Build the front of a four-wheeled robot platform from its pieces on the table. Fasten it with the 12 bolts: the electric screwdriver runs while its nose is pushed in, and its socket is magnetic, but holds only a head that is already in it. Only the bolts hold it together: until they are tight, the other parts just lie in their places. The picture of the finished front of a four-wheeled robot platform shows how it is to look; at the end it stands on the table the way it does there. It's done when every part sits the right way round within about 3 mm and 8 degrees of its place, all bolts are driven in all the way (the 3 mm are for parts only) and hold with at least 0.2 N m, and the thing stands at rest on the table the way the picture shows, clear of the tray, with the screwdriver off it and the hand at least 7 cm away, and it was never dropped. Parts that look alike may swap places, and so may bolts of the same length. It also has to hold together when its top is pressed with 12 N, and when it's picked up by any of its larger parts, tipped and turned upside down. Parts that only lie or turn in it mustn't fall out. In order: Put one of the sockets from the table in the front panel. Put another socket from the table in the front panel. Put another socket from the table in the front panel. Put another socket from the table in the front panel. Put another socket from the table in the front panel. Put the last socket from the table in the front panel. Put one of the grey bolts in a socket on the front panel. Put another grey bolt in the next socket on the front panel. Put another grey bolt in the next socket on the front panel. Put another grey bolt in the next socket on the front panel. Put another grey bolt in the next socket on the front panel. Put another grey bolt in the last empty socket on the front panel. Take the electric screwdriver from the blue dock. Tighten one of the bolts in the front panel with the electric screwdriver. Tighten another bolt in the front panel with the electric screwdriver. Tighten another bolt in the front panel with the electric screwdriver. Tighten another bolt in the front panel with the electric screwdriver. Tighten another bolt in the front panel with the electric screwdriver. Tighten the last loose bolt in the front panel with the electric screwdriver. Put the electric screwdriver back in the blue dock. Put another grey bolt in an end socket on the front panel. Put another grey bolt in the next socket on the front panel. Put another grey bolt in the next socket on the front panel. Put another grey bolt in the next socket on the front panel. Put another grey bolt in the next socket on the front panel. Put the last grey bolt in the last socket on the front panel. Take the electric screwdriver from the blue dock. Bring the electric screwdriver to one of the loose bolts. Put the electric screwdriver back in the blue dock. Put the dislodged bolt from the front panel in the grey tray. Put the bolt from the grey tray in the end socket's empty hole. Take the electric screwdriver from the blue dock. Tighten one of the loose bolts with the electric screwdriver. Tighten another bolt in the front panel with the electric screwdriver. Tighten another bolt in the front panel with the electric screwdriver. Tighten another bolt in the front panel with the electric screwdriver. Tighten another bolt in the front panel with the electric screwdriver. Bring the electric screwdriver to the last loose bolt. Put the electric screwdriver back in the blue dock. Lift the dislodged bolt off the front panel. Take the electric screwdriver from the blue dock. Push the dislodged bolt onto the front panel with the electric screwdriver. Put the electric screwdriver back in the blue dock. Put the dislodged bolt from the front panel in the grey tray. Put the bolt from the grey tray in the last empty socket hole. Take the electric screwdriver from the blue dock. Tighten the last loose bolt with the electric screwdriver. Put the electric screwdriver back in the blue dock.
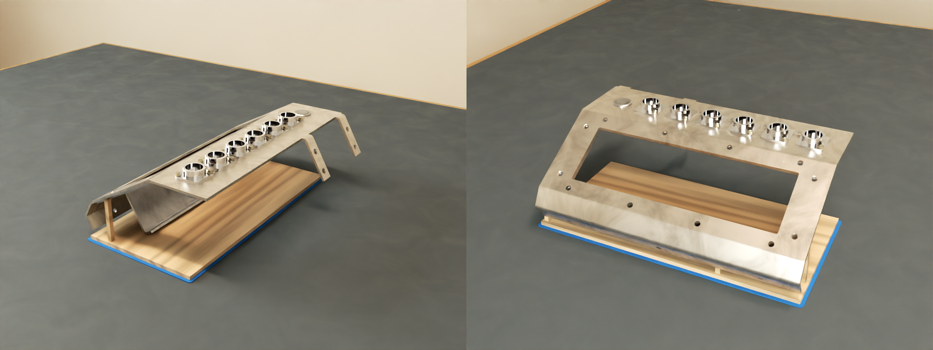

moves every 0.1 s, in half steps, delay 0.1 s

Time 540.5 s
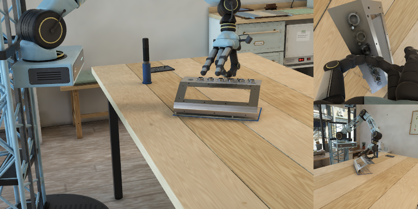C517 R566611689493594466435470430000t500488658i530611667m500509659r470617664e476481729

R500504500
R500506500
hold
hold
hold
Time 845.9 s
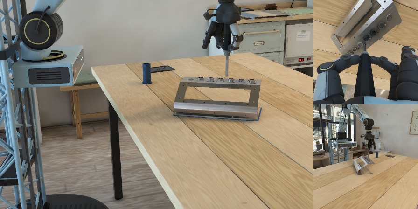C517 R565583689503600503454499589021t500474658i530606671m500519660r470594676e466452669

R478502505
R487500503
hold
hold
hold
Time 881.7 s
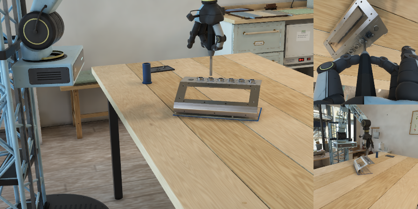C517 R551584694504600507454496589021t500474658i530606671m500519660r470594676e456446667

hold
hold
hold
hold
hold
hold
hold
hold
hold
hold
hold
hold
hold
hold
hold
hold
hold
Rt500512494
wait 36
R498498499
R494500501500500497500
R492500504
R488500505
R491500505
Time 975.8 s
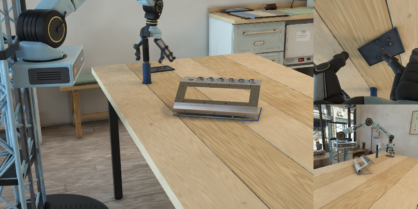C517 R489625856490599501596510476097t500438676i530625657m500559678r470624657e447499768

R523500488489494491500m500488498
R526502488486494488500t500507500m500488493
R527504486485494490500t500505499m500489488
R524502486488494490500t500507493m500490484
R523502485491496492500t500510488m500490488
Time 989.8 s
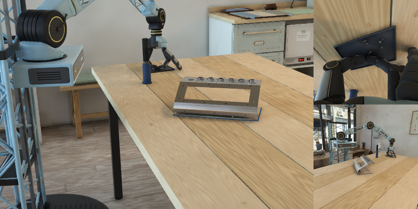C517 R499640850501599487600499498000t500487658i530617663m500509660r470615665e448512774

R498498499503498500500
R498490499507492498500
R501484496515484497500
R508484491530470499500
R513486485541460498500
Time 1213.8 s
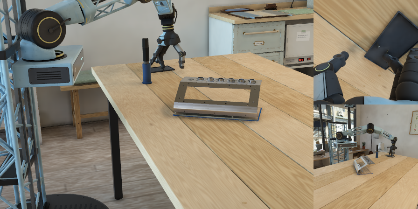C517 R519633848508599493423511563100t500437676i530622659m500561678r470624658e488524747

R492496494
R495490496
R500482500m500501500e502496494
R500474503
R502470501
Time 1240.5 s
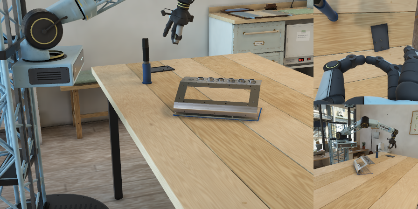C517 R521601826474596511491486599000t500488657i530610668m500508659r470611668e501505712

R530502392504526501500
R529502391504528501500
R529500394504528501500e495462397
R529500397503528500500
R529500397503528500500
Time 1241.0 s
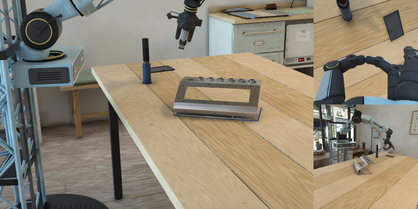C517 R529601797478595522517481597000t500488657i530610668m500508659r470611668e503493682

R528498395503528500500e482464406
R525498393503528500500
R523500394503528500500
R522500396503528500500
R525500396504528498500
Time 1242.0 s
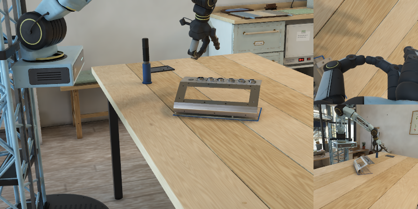C517 R544601741496594535561474575000t500488657i530610668m500508659r470611668e486475639

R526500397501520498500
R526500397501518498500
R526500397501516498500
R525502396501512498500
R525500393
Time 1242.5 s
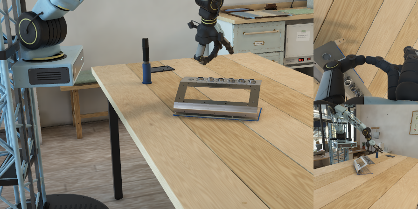C517 R552601714504593537574472562000t500488657i530610668m500508659r470611668e477472623

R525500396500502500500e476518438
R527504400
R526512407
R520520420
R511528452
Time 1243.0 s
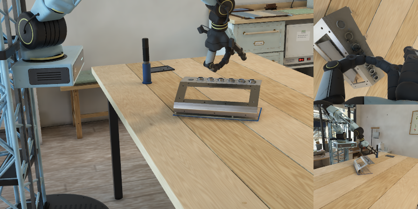C517 R559602686506593537575471560000t500488657i530610668m500508659r470611668e471477607

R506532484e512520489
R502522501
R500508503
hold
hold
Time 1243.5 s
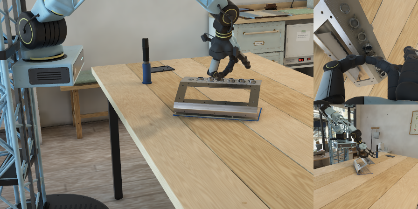C517 R560608680505593537575472560000t500488657i530610668m500508659r470611668e473482604

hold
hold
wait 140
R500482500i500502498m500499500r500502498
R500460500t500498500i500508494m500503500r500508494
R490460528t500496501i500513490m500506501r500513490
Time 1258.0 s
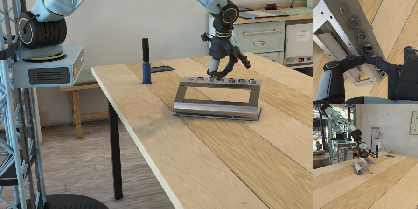C517 R560606680506593537575472560000t500488657i530610668m500508659r470611668e472481604

R476480566t500495501i500512491m500506501r500512491
R470494592497504500500i500508494e510470553
R468498598494506501500t500498500m500502500
R468500598494508501500
R471502601494510501500
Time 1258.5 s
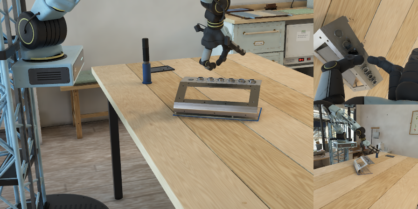C517 R554601697506593535577473558008t500483658i530624657m500514660r470624657e472472615

R469500602494510501500i500501499
R469500599493512499500
R469500596493512499500e507470592
R470498595493512499500i500502498
R471498588492512501500e500478594
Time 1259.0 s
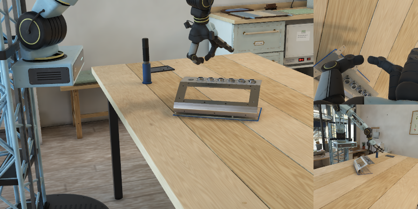C517 R546601724509595529583476551008t500483658i530623659m500515660r470624658e475463641

R472496589492512501500
R474494588492514501500
R475494586492514501500i500503497
R475496586492514501500e495494587
R474496588490514502500
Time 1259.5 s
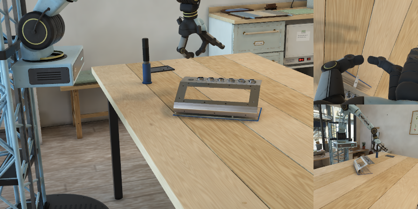C517 R539601748511597520589481542008t500483658i530623659m500515660r470624658e474458666

R474496590490514502500
R472498596489514501500
R469500596489516501500e499514588
R469500599490516502500
R469500599492516504500
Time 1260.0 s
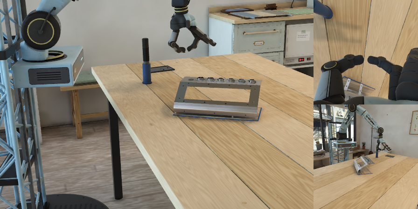C517 R531600772511599509594487530008t500483658i530622659m500515660r470624658e473460690

R468500601490516502500
R471500601490516502500
R471502601492514504500
R470502598492514504500
R469500599492514504500e501546579
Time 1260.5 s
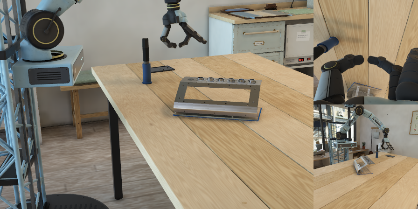C517 R523600799508600499598492516008t500483658i530622659m500515660r470624658e473468713

R469500599492514504500
R470502598493512505500
R470500598495512503500
R470502598496510502500
R469510599496510502500
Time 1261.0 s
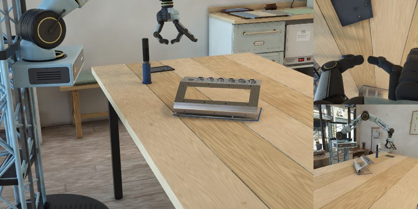C517 R514601826503599490600497504008t500483658i530622659m500515660r470624658e472482735

R471528591496508502500e491576573
R475554573499504502500
R484578547
R494594523500500500500
R499600507
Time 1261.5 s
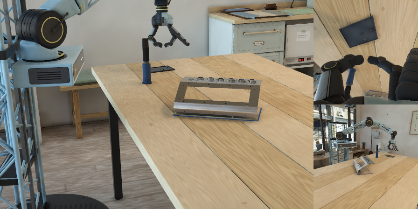C517 R507611847501599487600499498008t500483658i530622659m500515660r470624658e470502754

R501600498
R503582497
R501556498
R500530500
hold
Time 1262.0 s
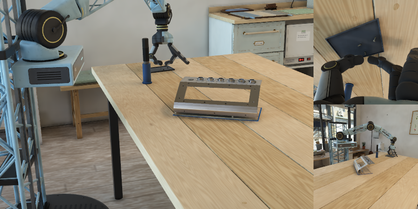C517 R507634848500599486600499498008t500483658i530622659m500515660r470624658e471515759

hold
hold
hold
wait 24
R500500500t500501500i500502498m500499500
R500508500t500501499i500501499m500498499r500499500
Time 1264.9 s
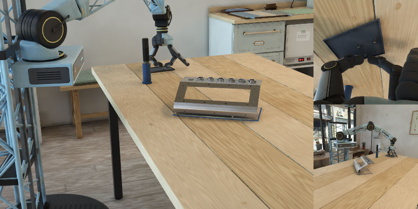C517 R507636848501599487600499498008t500483658i530622659m500515660r470624658e471515759

R502514501i500499501r500497502
R502516501t500501499i500499501m500498499r500497503
R499512502t500501500i500499501r500499501e507510498
R497510500i500499501
R500506500t500500501i500504496m500501501r500505496
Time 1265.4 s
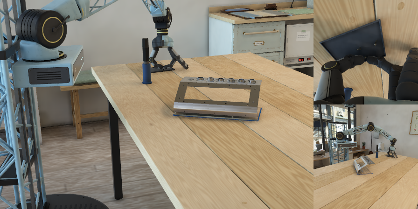C517 R507639848501599487600499498005t500484657i530621661m500513659r470618663e472517760

Rr500505496
Rr500505496
Ri500505496r500504496
R500500500i500503497
Ri500504496
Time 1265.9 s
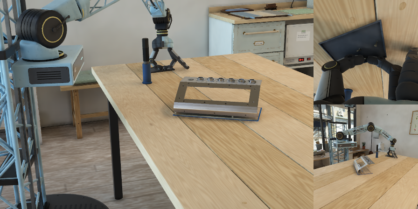C517 R507640848501599487600499498006t500484658i530621660m500513660r470623659e472518760

Ri500502498r500504496
hold
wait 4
R500500497
hold
hold
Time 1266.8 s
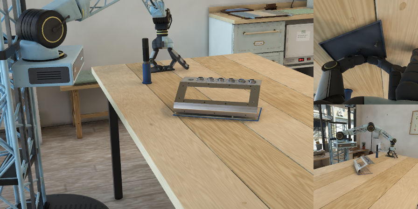C517 R507640848501599487600499498006t500484658i530625656m500513660r470621660e472518760

hold
hold
Rt500501500
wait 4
Rt500502500m500498500r500503497
Rt500504500m500495500
Rt500504500
Rt500504500m500495500r500504496
Rt500500499i500499501m500499499r500504496
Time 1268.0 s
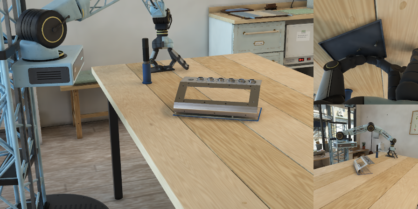C517 R507640848501599487600499498000t500487658i530625656m500510661r470620661e472518760

Ri500495504m500498498r500502498
Ri500493506r500501499
Rt500501499i500493506m500498499r500500499
Ri500494505r500501499
Rr500501499
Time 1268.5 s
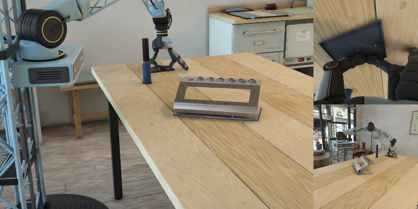C517 R507640848501599487600499498000t500487657i530619662m500510660r470617664e472518760

hold
hold
Ri500496503
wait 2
R498496499506496499500
R498490499511490499500
R500484497524476496500
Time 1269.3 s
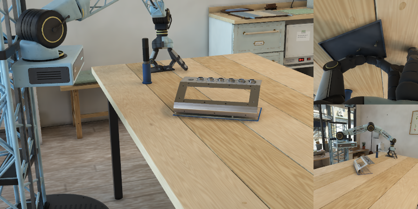C517 R507640848502599489600498499000t500487657i530617664m500510660r470615665e473516759

R501484496538462495500
R499484494544456498500
R495492496541458501500
R496502499531470503500
R498506499517486501500
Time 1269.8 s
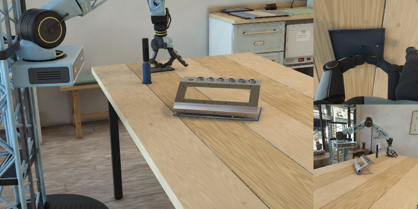C517 R507637848503598520595491530000t500487657i530615665m500510660r470615665e481502743

R501506498507496501500
hold
hold
hold
hold
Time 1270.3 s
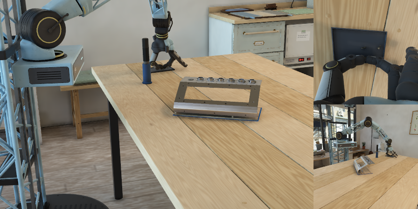C517 R507638848501596527593489535000t500487657i530614665m500510660r470615665e485503738

hold
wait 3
R500502497t500502499i500498501m500498499r500503498
R501504496i500497502
R501504496r500502498
R501504496i500498501
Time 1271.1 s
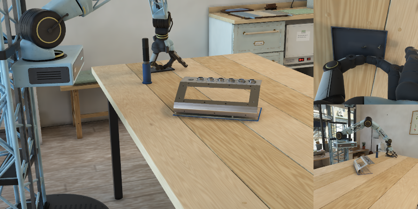C517 R507638848500596527593490535000t500487657i530612667m500510660r470617664e485503738

R501502496r500499500
R501500496r500496503
R501498496r500495504
R503498497r500495504
R503498497r500497502
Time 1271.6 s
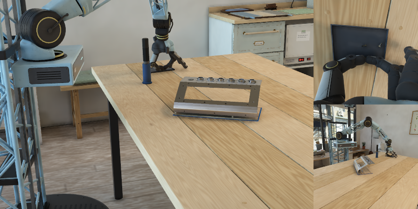C517 R507639847500596527593490535000t500487657i530611667m500510660r470613666e486503737

R503498497r500500499
Rr500501499
R503498497r500499500
Rr500499501
R503498497
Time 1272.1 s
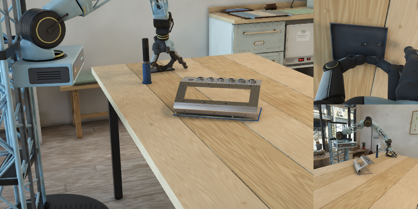C517 R508638846501596527593490535000t500487657i530611667m500510660r470611667e486502737

hold
R501498498
R501498498
R501496498
hold
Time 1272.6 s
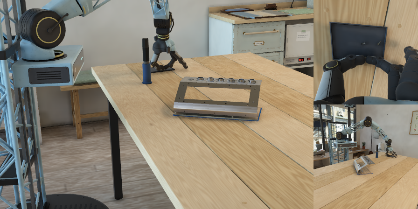C517 R508638846500596527593490535000t500487657i530611667m500510660r470610668e486502736

R498496499
R498496499
R500494500t500501500m500498499
R499490502
R499486504
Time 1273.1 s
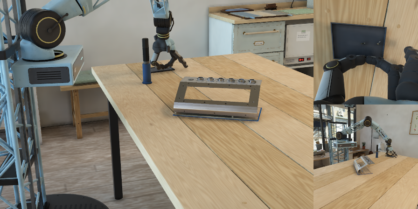C517 R508637846501596527593490535000t500488657i530611667m500509659r470610668e486501736

R494486510
R492490516
R492494516e498508506
R493496512
R496498505
